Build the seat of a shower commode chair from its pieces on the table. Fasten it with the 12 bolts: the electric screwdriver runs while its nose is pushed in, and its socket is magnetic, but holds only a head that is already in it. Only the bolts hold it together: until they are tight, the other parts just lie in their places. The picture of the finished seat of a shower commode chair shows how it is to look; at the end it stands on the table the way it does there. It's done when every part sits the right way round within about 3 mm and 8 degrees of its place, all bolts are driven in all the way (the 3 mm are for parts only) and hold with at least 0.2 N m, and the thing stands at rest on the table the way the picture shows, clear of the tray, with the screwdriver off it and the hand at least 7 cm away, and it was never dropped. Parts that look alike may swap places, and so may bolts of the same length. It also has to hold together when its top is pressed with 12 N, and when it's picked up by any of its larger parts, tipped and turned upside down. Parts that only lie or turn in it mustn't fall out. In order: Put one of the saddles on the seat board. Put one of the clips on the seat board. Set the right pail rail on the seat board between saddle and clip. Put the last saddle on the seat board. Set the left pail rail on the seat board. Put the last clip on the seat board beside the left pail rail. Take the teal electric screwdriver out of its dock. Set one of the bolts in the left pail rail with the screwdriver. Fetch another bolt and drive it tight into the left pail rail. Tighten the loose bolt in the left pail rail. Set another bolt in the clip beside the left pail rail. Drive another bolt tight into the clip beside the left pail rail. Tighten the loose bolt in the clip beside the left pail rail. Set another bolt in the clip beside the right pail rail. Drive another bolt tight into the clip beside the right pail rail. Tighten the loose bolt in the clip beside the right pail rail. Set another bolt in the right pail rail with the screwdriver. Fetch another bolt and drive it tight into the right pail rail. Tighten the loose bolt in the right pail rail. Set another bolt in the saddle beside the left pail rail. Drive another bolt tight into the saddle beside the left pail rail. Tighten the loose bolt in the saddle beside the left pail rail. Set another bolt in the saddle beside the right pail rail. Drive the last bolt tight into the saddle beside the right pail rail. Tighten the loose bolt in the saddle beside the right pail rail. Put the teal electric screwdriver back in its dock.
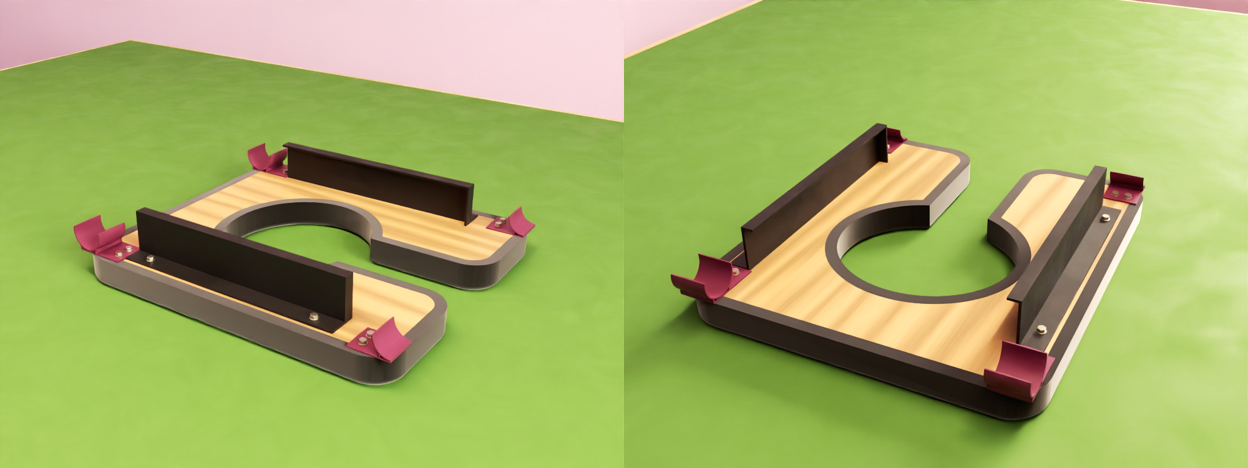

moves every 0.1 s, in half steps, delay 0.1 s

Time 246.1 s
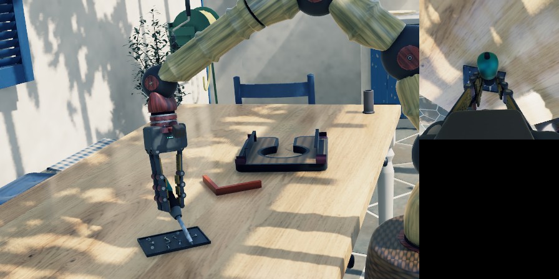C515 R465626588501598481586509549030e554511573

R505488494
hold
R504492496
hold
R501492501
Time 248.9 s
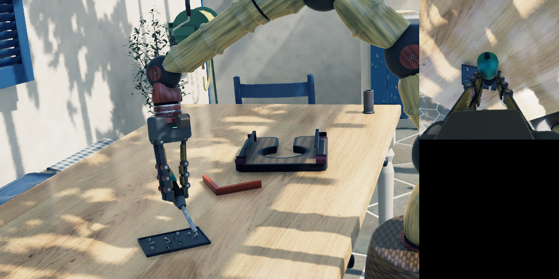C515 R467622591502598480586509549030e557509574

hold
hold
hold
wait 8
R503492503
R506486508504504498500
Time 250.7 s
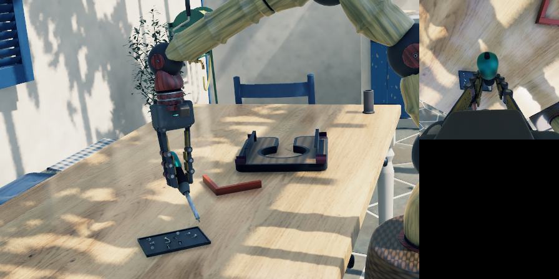C515 R471614599504599490591501541030e561506574

R531452584521520492500
R533460588520518494500
R533464591521518495500
R534464592523518496500
R537464592523518496500
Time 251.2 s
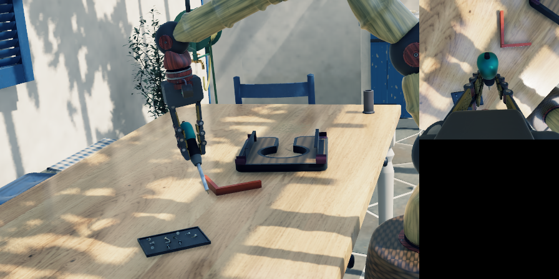C515 R480603624509599509597489521030e566504577

R539466593523518496500
R536468594523518496500
R534470595521520498500
R534474595521518498500
R537478595524518498500
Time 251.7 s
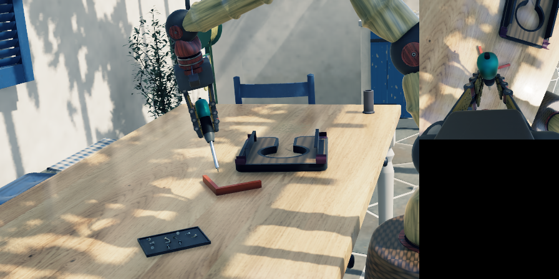C515 R489596647514596523599485504030e568503580

R537480595524518498500
R534480595525518499500
R536482596525518499500
R539482596527518500500
R540484598526520502500
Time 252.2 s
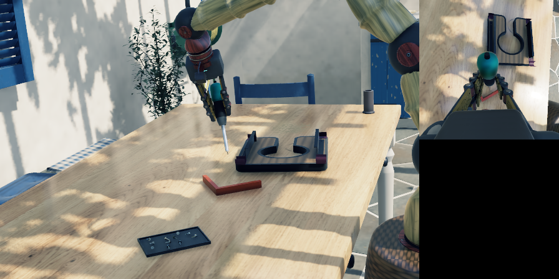C515 R498592672521589540597485484030e568505586

R539488599528520502500
R536496596531520502500
R533504585531518502500
R529512568530518503500
R524518550527516503500
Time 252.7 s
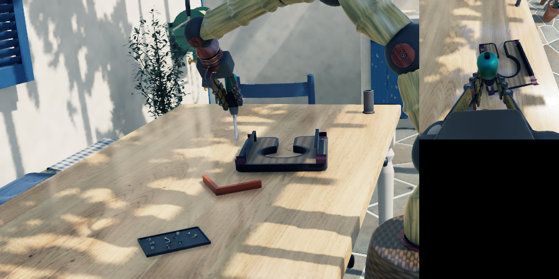C515 R508591697528578557593494463030e567508593

R517516529523510502500
R509510511516506501500
R503502500
hold
hold
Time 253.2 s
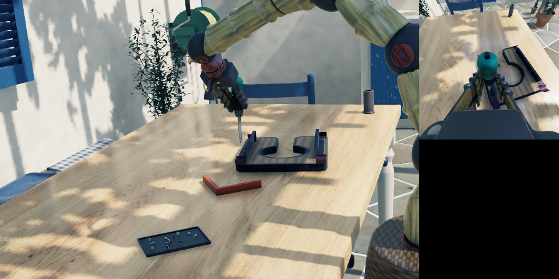C515 R511595703531570565590501456030e565511595

R501496499
hold
hold
hold
hold
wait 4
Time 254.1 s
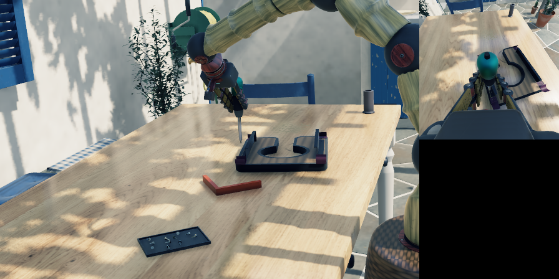C515 R511595703531570565590500456030e565511595

hold
R501498496
R501502496
R501510496
R504518496
R504526496
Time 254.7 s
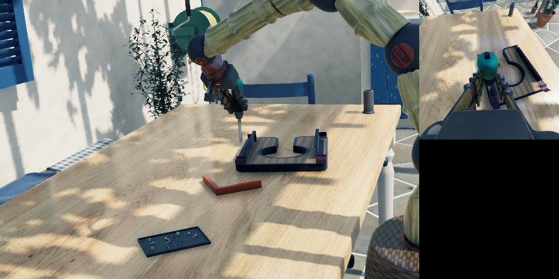C515 R511597703531570565590501456030e565512595

R506526497501500501500
R503522497
R503516497
R501510496
R503504497
